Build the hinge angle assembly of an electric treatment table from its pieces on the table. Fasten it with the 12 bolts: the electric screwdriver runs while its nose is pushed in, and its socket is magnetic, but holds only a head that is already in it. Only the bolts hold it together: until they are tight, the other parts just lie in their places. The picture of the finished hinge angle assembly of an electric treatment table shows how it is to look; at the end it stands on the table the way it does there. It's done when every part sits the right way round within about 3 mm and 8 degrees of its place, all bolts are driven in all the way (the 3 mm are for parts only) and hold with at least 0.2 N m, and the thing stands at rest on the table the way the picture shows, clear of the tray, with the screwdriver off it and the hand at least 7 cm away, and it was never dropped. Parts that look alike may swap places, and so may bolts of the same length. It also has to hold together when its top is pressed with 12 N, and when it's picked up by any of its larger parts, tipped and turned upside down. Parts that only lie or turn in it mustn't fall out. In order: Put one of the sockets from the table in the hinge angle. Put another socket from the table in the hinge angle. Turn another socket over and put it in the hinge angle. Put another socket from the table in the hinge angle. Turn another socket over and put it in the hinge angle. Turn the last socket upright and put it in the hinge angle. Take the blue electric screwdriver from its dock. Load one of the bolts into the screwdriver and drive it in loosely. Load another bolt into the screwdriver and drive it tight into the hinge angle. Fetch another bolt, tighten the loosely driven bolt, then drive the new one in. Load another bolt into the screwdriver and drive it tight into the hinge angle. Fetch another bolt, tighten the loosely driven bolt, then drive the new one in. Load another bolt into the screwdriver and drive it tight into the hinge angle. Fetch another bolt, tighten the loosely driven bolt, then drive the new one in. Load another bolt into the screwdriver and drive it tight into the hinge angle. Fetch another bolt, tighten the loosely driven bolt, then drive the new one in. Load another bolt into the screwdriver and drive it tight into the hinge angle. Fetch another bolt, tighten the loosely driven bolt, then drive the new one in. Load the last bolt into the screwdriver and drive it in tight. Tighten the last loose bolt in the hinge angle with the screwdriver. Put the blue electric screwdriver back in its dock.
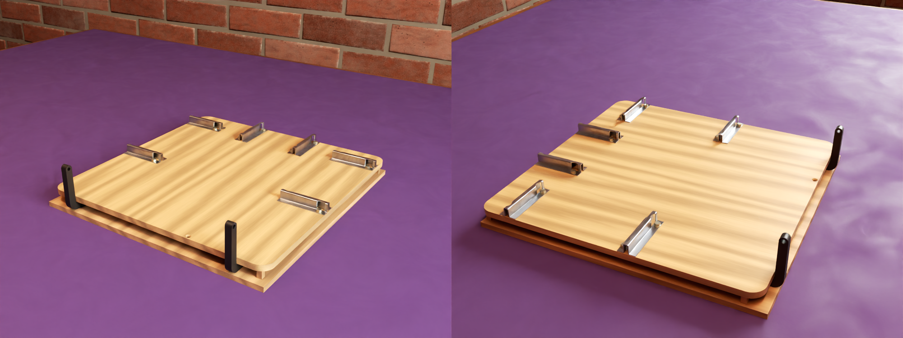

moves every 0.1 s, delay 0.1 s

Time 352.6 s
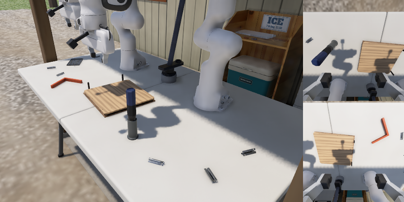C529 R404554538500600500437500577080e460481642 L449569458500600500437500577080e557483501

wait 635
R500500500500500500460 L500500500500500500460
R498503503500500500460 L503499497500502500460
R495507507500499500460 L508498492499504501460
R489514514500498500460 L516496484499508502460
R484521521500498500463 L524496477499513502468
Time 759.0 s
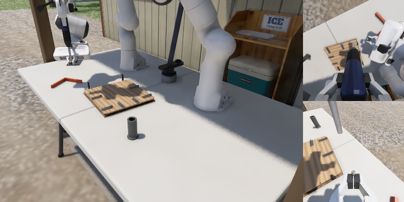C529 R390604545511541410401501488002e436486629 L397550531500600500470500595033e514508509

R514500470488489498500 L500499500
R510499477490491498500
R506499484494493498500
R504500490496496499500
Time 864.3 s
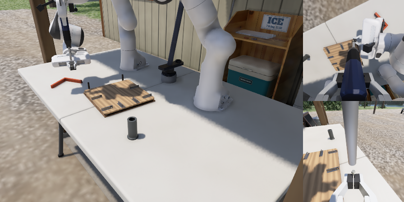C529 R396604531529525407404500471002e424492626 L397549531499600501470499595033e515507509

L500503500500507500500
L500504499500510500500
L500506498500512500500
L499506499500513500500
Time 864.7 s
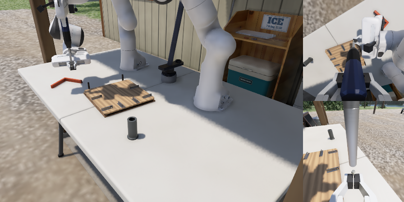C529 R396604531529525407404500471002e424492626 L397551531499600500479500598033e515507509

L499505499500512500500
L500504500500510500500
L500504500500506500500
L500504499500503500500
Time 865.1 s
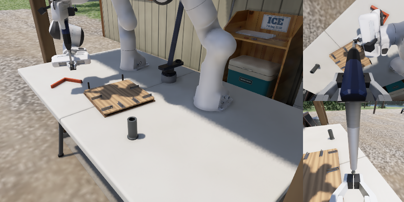C529 R396604531529525407404500471002e424492626 L396554531500600500497500600033e514507508

L500503499
L500502500
L500501501
L500501500
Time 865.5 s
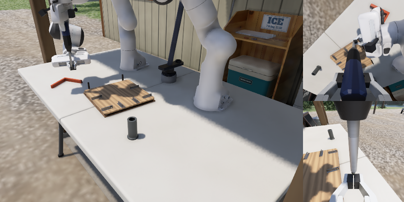C529 R396604531529525407404500471002e424492626 L396555530500600500499500600033e514507508

L500501500
L500502500
hold
hold
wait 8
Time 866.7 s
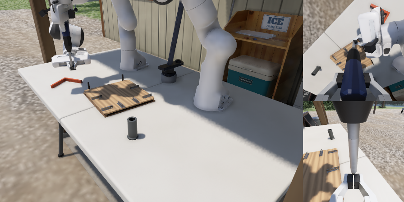C529 R396604531529525407404500471002e424492626 L396556530500600500499500600033e514507508

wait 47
L500501501
L500501502
L501501502
L501501502
hold
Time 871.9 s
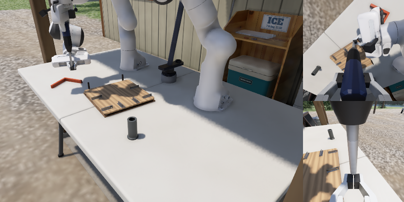C529 R396604531529525407404500471002e424492626 L397556531499600500499500600033e515507508

hold
L500500500
L500500499
hold
L500500499
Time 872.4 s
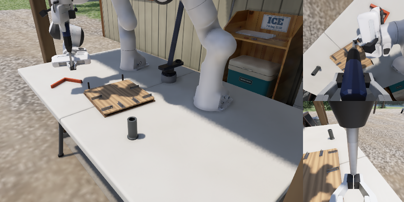C529 R396604531529525407404500471002e424492626 L397556531499600500499500600033e515507508

hold
hold
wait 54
R500500500500500500514
R500500500500500500510
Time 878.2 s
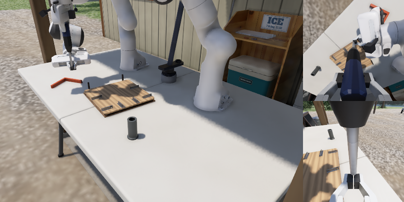C529 R396604531529525407404500471002e424492626 L397556531499600501499499600033e515507508

hold
hold
hold
hold
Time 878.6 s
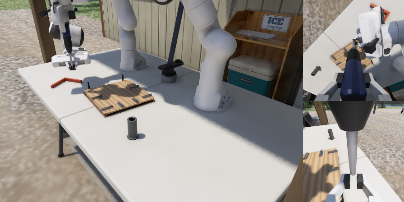C529 R396604531529525407404500471012e424492626 L397557531500600500499500600033e515507508

hold
L500498500
hold
R499498505
R497497512500499500497
R492500523503497502506 L501494499
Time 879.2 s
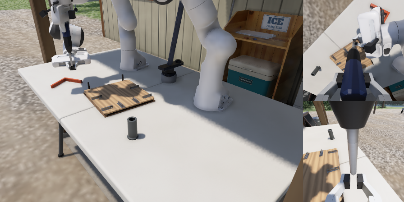C529 R396604532529525407404500471012e425491627 L397557531500600500499500600033e515507508

R489507532506494504500 L504490496
R486512538509491507500 L512495488500498500500
R486515540510489509500 L522508479500496500500
R486517540511487510500 L530519470500494500500
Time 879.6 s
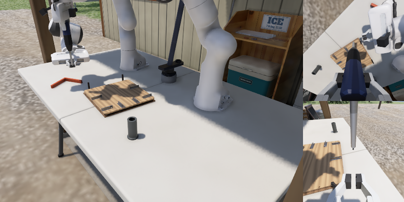C529 R392606544534533412407498463008e426490630 L399555529500600500499500600033e517504507

R486518540510487511500 L534521467500494500500
R486517540509487512500 L535521465500493499500
R486516540509487512500 L535522466500493499500
R486515540509486512500 L534522466500493500500
